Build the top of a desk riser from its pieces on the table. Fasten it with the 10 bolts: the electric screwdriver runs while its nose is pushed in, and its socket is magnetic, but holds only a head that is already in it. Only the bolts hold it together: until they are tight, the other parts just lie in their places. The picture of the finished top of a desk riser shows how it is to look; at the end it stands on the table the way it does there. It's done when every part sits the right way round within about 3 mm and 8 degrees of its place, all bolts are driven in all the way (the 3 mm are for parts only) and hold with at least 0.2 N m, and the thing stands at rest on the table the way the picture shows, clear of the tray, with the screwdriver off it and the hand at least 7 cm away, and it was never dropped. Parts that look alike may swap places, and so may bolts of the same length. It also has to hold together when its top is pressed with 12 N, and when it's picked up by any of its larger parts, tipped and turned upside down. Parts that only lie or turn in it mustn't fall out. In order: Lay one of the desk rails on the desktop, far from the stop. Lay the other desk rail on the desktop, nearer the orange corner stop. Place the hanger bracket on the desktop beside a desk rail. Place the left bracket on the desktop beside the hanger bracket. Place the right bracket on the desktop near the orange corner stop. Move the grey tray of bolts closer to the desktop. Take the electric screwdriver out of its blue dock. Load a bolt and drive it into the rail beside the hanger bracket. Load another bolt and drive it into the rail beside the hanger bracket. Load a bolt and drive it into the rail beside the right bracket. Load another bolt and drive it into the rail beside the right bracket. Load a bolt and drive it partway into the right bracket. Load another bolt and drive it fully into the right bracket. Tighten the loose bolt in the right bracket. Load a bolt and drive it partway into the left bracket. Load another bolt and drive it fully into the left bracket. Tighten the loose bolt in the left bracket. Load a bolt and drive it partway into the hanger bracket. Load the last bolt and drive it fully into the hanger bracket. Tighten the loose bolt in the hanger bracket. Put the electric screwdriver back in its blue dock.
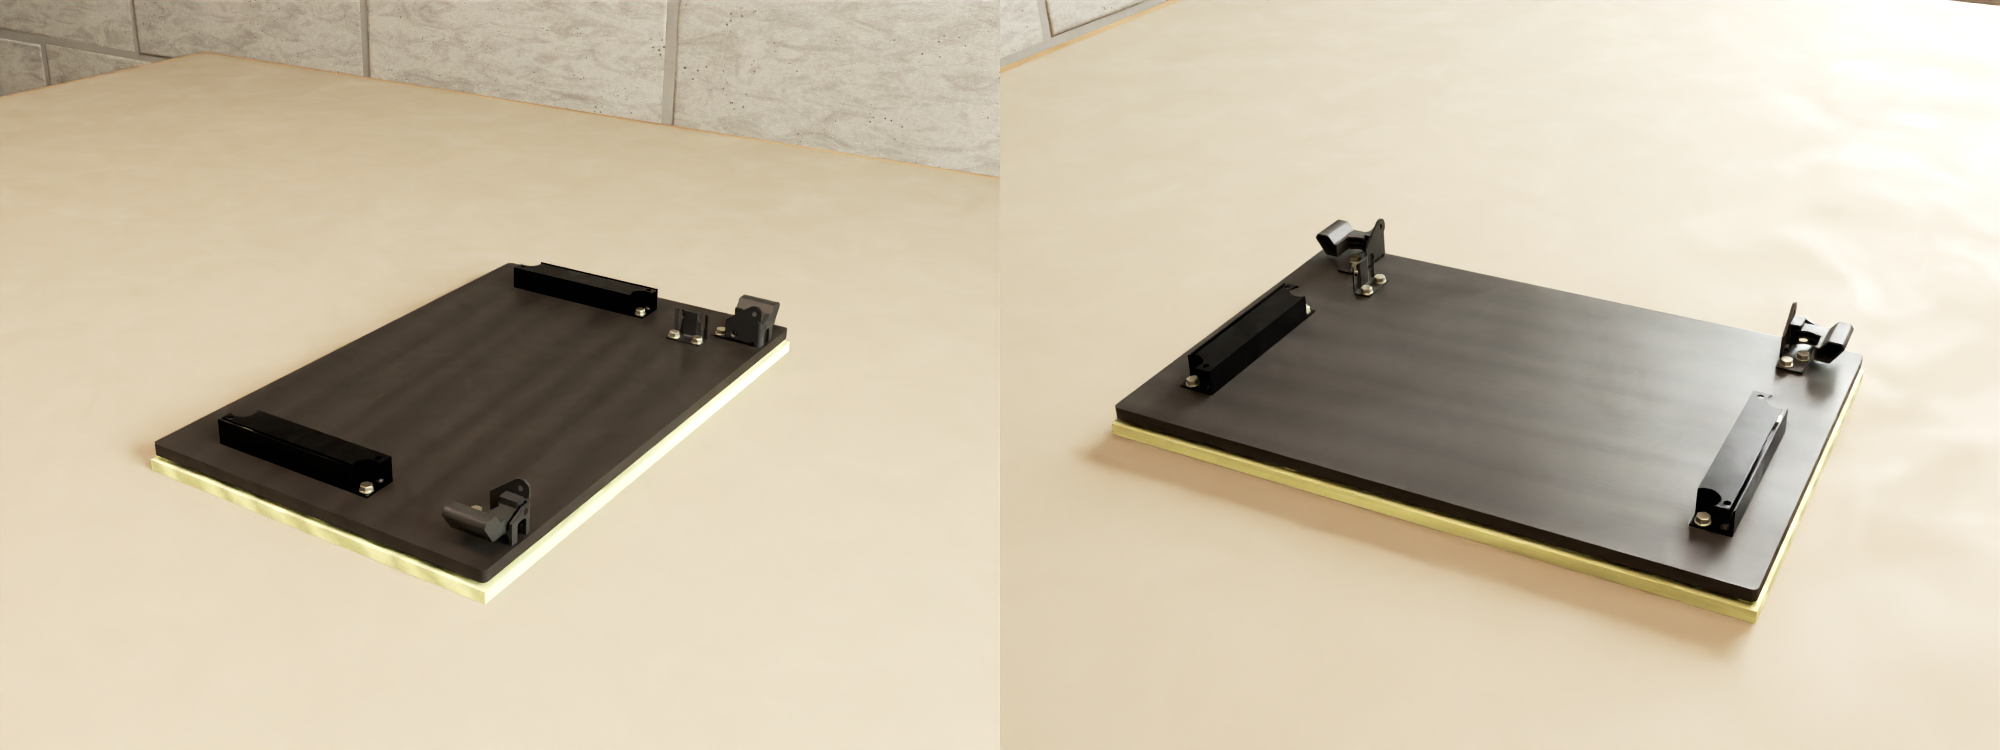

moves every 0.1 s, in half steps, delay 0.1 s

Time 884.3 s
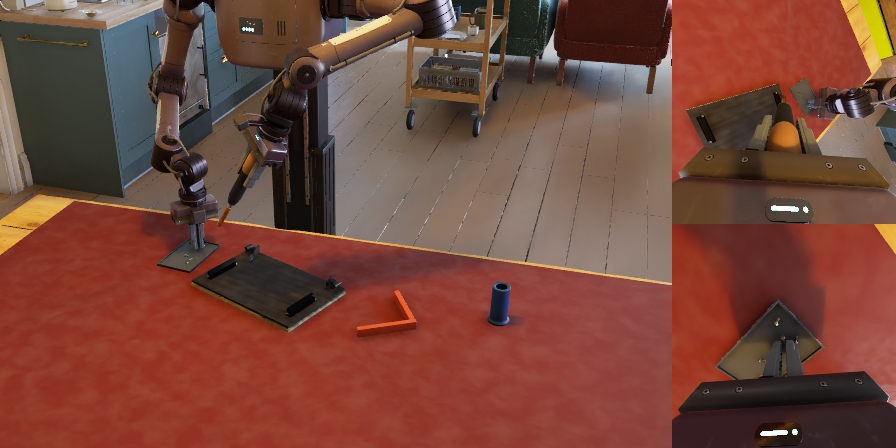C528 R409752698500600500589501545006e384670775 L448682650452587514458463583034e547593663

hold
R501500503
R501500503500500500494
hold
hold
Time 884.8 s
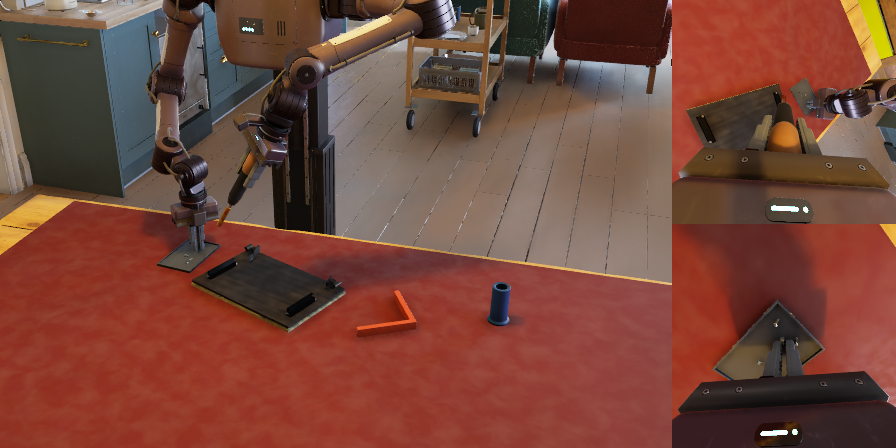C528 R409753698500600500589501545006e384670775 L448682650452587514458463583034e547593663

hold
hold
hold
hold
hold
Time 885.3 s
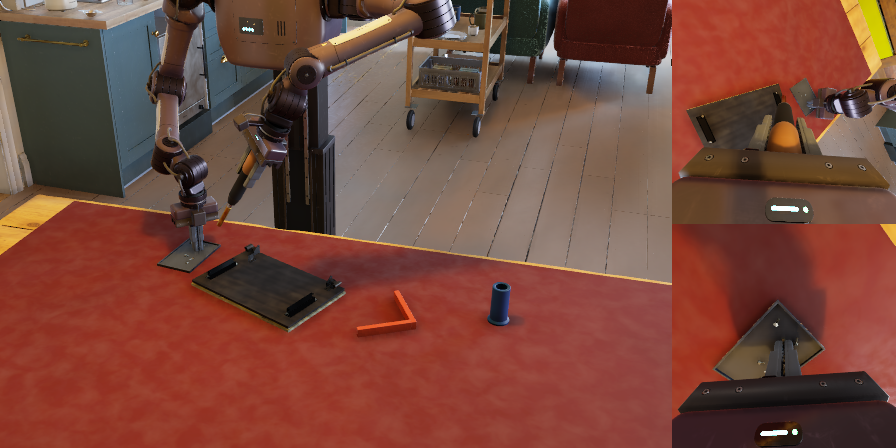C528 R409753698500600500589501545002e384670775 L448682650452587514458463583034e547593663

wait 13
R499496502
R499488502
R502476501500498500500
R503464499499494497500
R502458494497480497500
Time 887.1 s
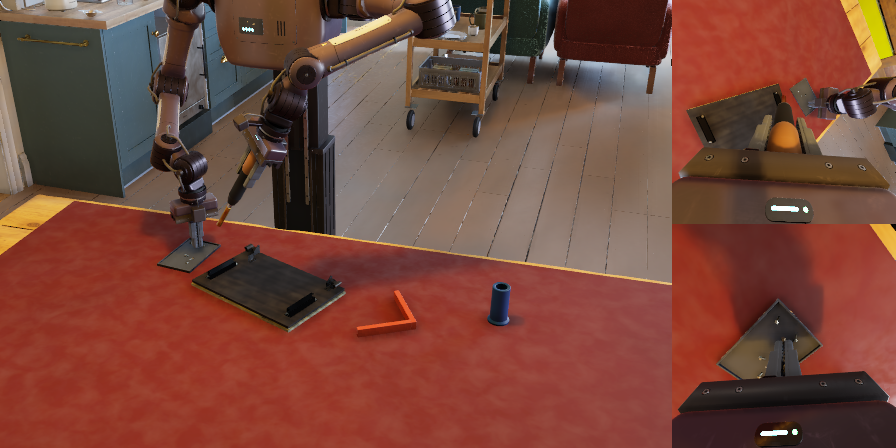C528 R409749698500600499589500546002e385670776 L448682650452587514458463583034e547593663

R502460490498464495500
R503466484495448491500
R508474477492432488500
R507480475490424489500
R507484475488420488500
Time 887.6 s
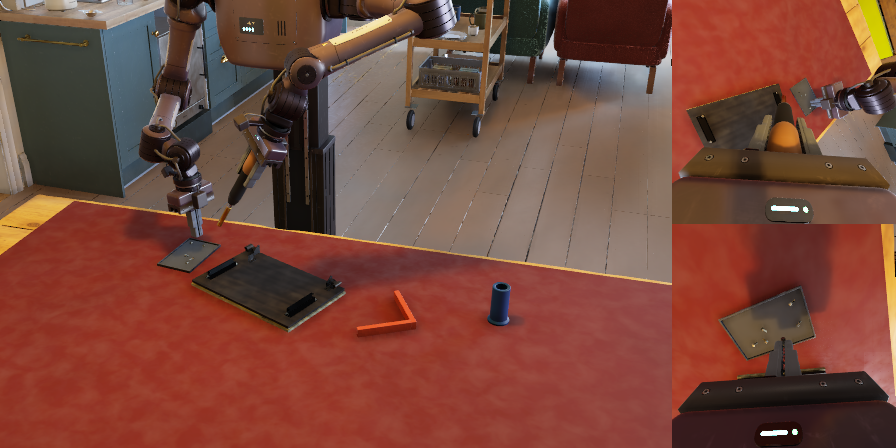C528 R411740693509600496558498582002e388671772 L448682650452587514458463583034e547593663

R507484475485420489500
R508482475481420488500
R508482475479420489500e446476468
R508482475476422490500
R509482474474422491500
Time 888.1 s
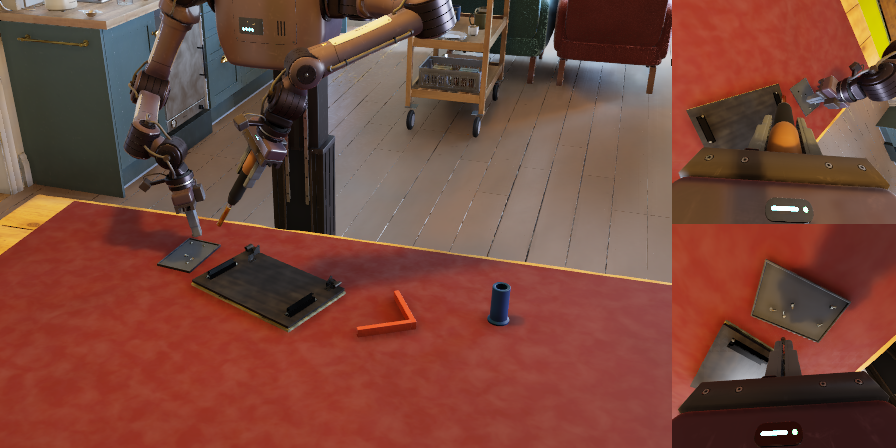C528 R413735685523597492485512598002e375667763 L448682650452587514458463583034e547593663

R509482474471422492500
R508480475470424494500
R509480474468424493500
R507480473466424494500
R507480473463426495500
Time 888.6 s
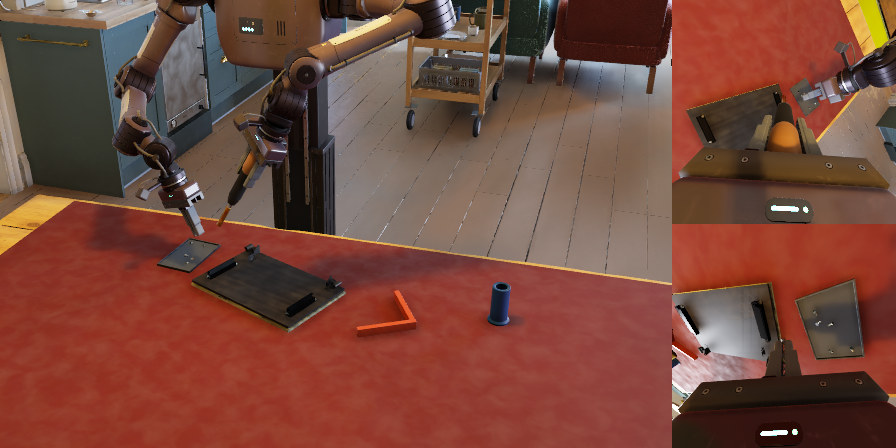C528 R415731677538592488426538556002e367662757 L448682650452587514458463583034e548593663

R509480474460426496500
R508480475459428495500
R506482476456430496500e490490483
R508480475453430497500
R508480475451432498500
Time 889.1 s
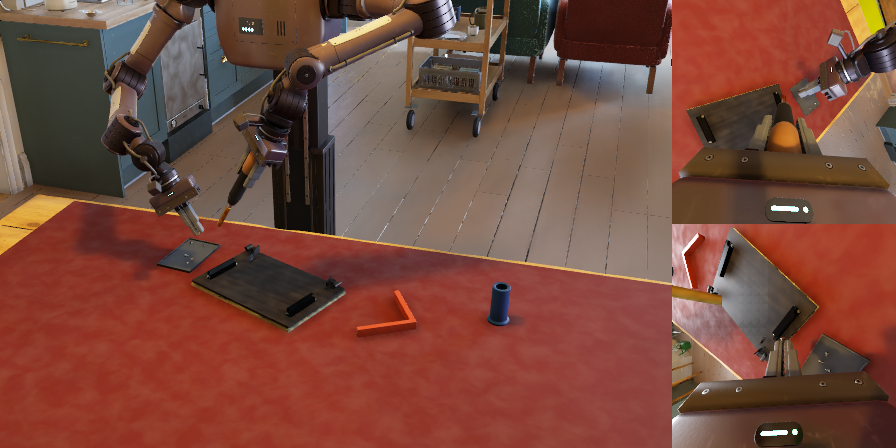C528 R417726670551585484414547480002e362658752 L448682650452587514458463583034e548593663

R507480475451432498500
R507480475448434499500
R507480473445438500500
R512484477450444500500
R518488477456452501500
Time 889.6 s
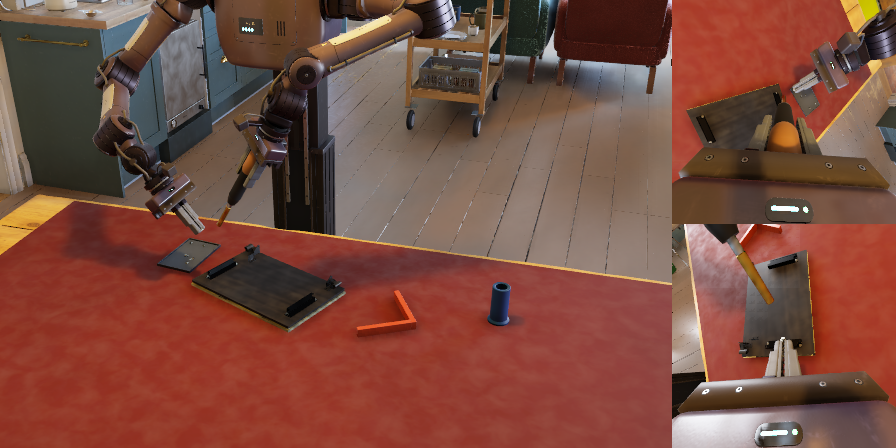C528 R419721662562576479448520417002e359654747 L448682650452587514458463583034e548593663

R524496480467464501500
R526504485480478500500
R524506491489488500500e519510482
R519506495
R511504500
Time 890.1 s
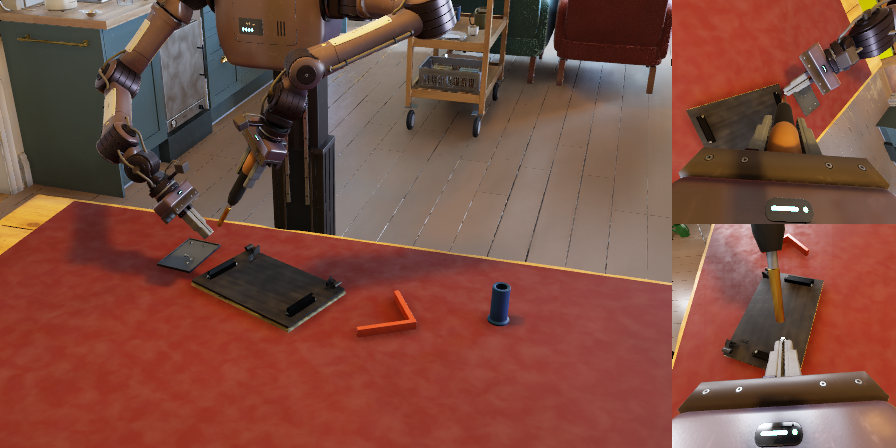C528 R425721657567571479470500404002e361654742 L448682650452587514458463583034e548593663

hold
hold
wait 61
L499498502
L498500504
L496506505
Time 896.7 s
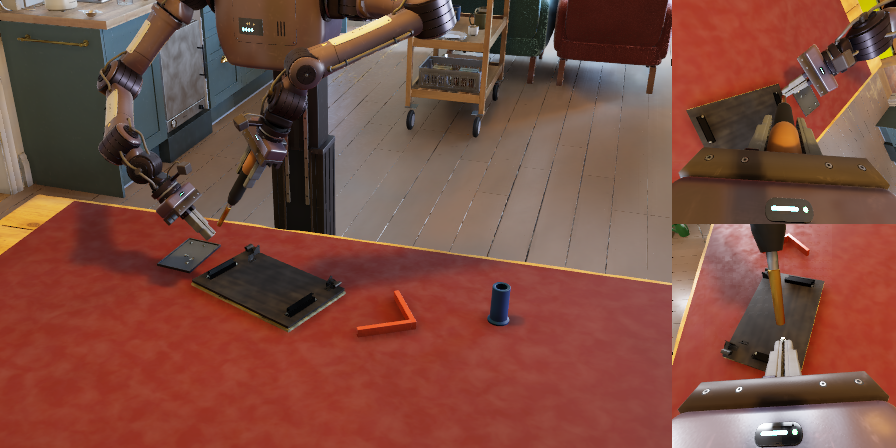C528 R426721657567571479470500405002e362655741 L448682650452587514458463583034e548594663

L494510504
L492510503
L491510505
L494508504
R501496503 L497504503
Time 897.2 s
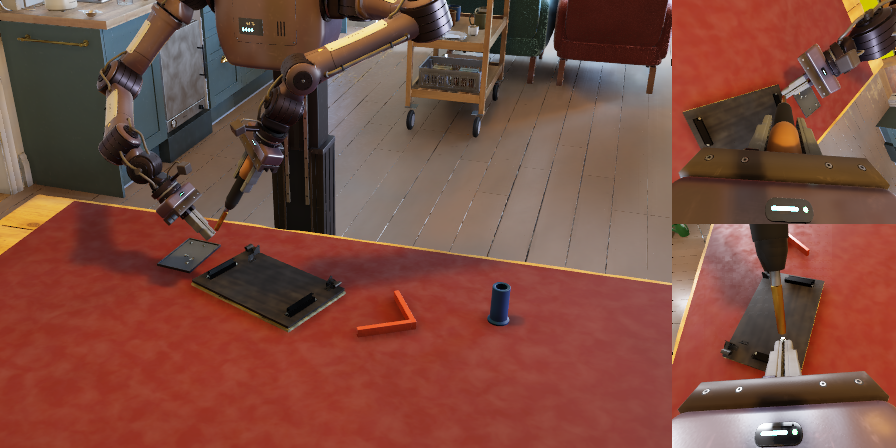C528 R426721657567571479470500405002e362655741 L446685650452587514458463583034e545595662

hold
L501498503
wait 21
L498498504
hold
L498500504
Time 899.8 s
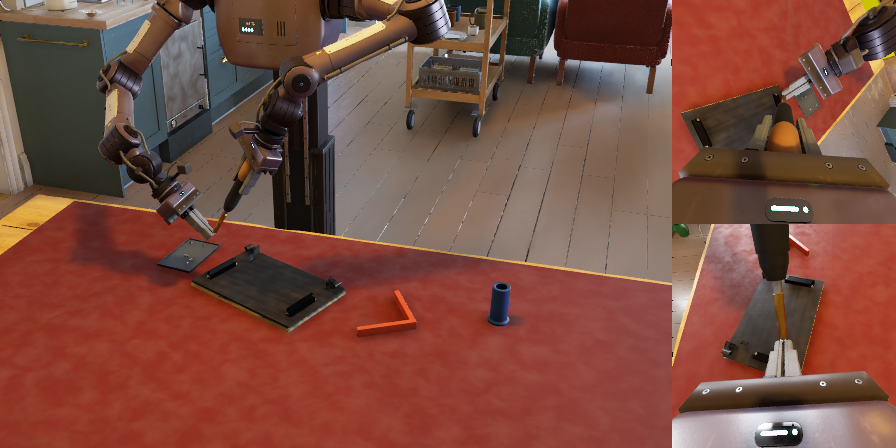C528 R426721657567571479470500405002e361655741 L445687651452587514458463583034e544596661

hold
L499500502502496501500
L499500502504490500500
L499498502512480497500
L501498503518470495500
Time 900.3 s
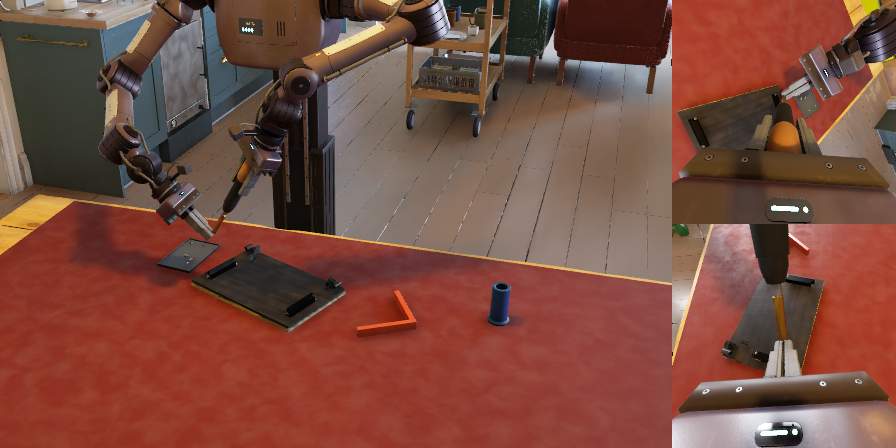C528 R426721657567571479470500405002e361655741 L444687651452587514453461579034e544597661

L501500503519464495500
L501500503519462495500
L501498503520462494500
L499498502520462494500
L498500504520462494500
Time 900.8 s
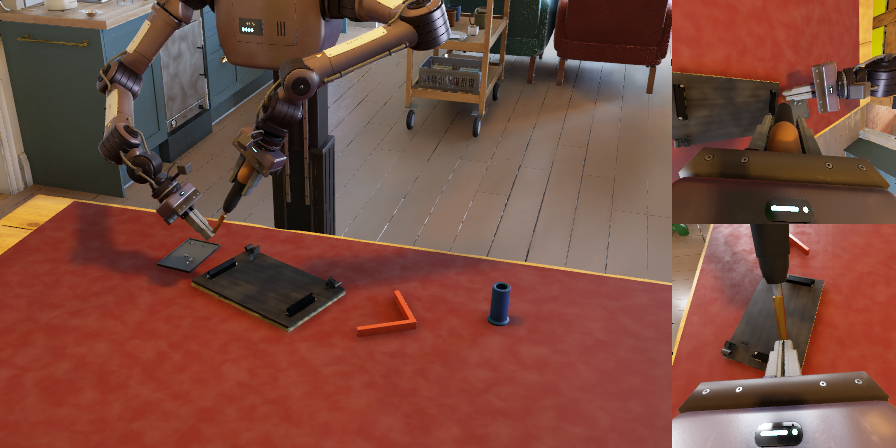C528 R426721657567571479470500405002e362655741 L445687650452587515430452553034e545599662

L498498504520462494500
L499498502520462494500e494504498
L499500502520462494500
R501498503 L501500503520462494500
L500500504519462495500
